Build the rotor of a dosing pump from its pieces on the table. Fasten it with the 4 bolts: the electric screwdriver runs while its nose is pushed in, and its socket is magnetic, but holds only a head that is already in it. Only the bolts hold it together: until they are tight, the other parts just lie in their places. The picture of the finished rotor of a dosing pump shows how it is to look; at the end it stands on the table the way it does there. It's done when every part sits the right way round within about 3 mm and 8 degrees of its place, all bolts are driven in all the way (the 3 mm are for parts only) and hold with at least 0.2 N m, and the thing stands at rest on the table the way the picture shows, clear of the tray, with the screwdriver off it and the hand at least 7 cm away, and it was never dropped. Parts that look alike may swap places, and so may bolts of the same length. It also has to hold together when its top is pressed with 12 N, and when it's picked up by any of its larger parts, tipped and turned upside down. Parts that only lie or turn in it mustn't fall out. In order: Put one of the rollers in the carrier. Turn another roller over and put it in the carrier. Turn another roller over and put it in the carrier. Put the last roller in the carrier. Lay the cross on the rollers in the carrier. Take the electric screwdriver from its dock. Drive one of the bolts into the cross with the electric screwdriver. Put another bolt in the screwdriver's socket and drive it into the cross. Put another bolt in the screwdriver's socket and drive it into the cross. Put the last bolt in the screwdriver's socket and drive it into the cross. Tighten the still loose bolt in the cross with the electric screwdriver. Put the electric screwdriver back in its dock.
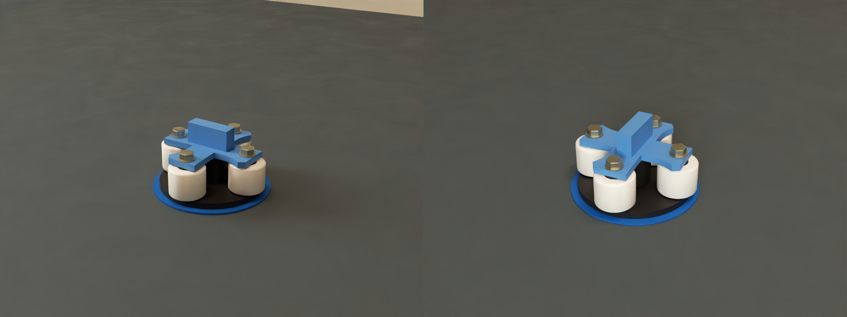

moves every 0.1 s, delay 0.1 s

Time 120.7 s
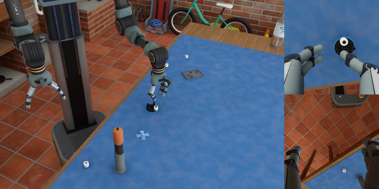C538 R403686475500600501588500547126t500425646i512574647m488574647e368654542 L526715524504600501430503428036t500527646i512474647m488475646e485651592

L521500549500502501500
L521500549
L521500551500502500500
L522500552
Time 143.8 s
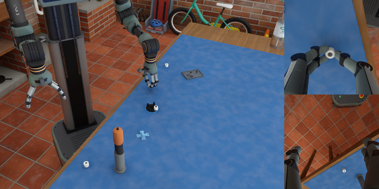C538 R403686475500600500588500547126t500425646i512574647m488574647e368654541 L516721556500600499439501579011t500514645i512486646m488486646e480651626

L496486462495501497500
L496495454494502496500
L496498452494501495500
L496498452494501495500
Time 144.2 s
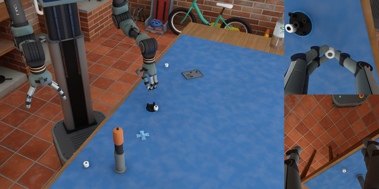C538 R403686475500600500588500547126t500425646i512574647m488574647e368654541 L515717540504600492441509580011t500514645i512486646m488486647e476654617

L496499454493502495500
L496501456493502495500
L496504459494501496500i500509497
L498507468496501497500
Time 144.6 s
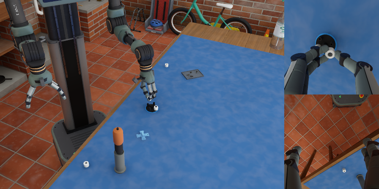C538 R403686475500600500588500547126t500425646i512574647m488574647e368654541 L513717520511598483443520580011t500514645i512486646m488486647e470655601

L500510483497500498500
L500509495
L500504500
hold
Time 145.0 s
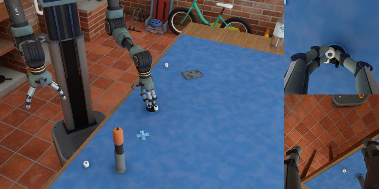C538 R403686475500600500588500547126t500425646i512574647m488574647e368654542 L513721513513597480444524579011t500514645i512486646m488486646e469654594

Li500508497
hold
hold
hold
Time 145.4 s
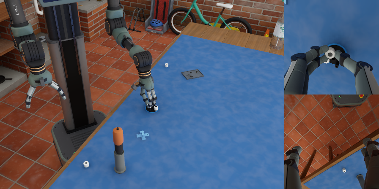C538 R403686475500600500588500547126t500425646i512574647m488574647e368654542 L513721513513597479444524579011t500514645i512486646m488486646e469654594

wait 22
L500500501500500499500
L500500501500500498500
L500501501500500498500
L500502501
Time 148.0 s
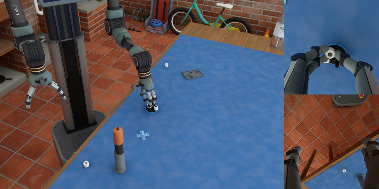C538 R403686475500600500588500547126t500425646i512574647m488574647e368654542 L514721513514597479444525579011t500514645i512486646m488486646e468654594

hold
L500500501501500500500
L501500500503500502500
L502500499505500504500
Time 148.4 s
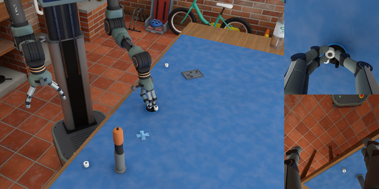C538 R403686475500600500588500547126t500425646i512574647m488574647e368654542 L514722513515597480444524579010t500514645i512486646m488486646e468654594

L502500498507500505500
L502500497509500506500
L502501497510500507500
L502501498510500507500
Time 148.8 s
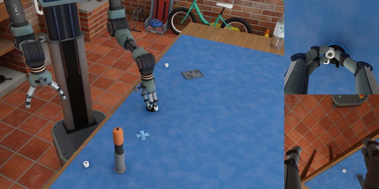C538 R403686475500600500588500547126t500425646i512574647m488574647e368654541 L514722512507599491443511581010t500514645i512486646m488486646e473653588

L501500500505500503500
L499499502499500499500
L498500503497500498500
L499501502
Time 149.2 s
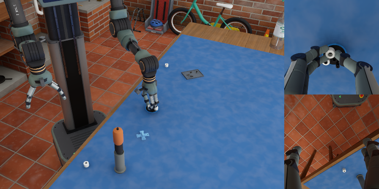C538 R403686475500600500588500547126t500425646i512574647m488574647e368654542 L515722512504600496443505582010t500514645i512486646m488486647e476651583

L499503501500500500500
L500503500502500501500t500490496
L500503500503500502500
L500502500
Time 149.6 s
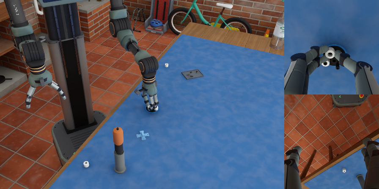C538 R403686475500600500588500547126t500425646i512574647m488574647e368654542 L515724512503600497443504582010t500514645i512486646m488486647e476651583

L500503501501500501500
L500503501
L499502501
L499501501
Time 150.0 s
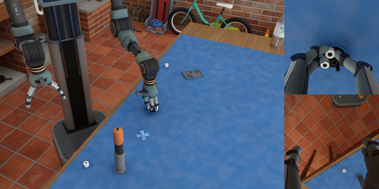C538 R403686475500600500588500547126t500425646i512574647m488574647e368654542 L515725512502600499443502582010t500513645i512486646m488486647e477650581

hold
hold
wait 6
Lm500509496
hold
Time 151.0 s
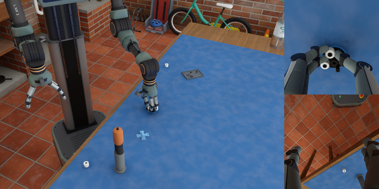C538 R403686475500600500588500547126t500425646i512574647m488574647e368654542 L515726512502600499443502582010t500513645i512486646m488486647e477650581

hold
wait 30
Lm500509497
hold
hold
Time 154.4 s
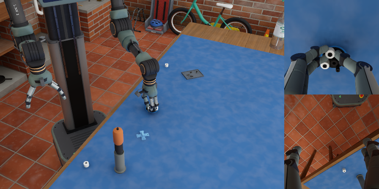C538 R403686475500600500588500547126t500425646i512574647m488574647e368654542 L514726512502600499443502582010t500513645i512486646m488486646e477650581

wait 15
Lt500495498i500504499m500505498
Lt500499500i500501500m500501500
Lt500502500i500499500m500498500
Lt500503500i500497500m500497500
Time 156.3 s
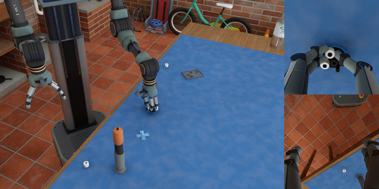C538 R403686475500600500588500547126t500425646i512574647m488574647e368654542 L514726512502600499443502582012t500514646i512485647m488485647e477650581

Lt500504500i500496500m500496500
Lt500503500
hold
Lt500502500i500500499m500500499
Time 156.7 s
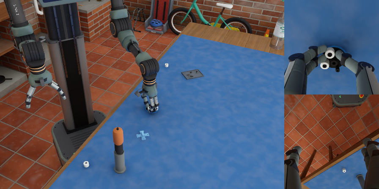C538 R403686475500600500588500547126t500425646i512574647m488574647e368654542 L514726512502600499443502582019t500517645i512481647m488481647e477650581

L500497501m500501500
L500493501t500502500i500501500m500501500
L500489501
L500486501
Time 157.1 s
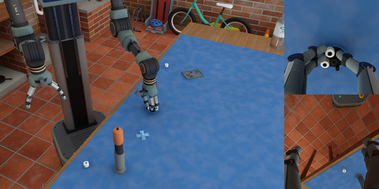C538 R403686475500600500588500547126t500425646i512574647m488574647e368654542 L514724512502600499443502582020t500519645i512482646m488482647e477650581

L500482501
L500477501
L500475501i500499500
L501480501
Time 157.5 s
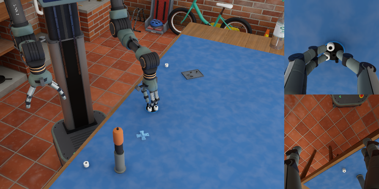C538 R403686475500600500588500547126t500425646i512574647m488574647e368654542 L515716512502600498443502582020t500519645i512482647m488482647e476651582

L501486501
hold
hold
hold
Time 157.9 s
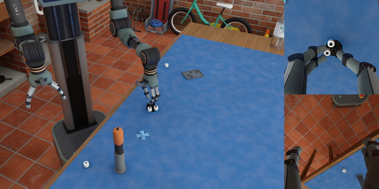C538 R403686475500600500588500547126t500425646i512574647m488574647e368654542 L515712512502600499443502582021t500519645i512481647m488482647e476651583

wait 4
B501499501
B504491511
L499499500 B511479527
B519466544
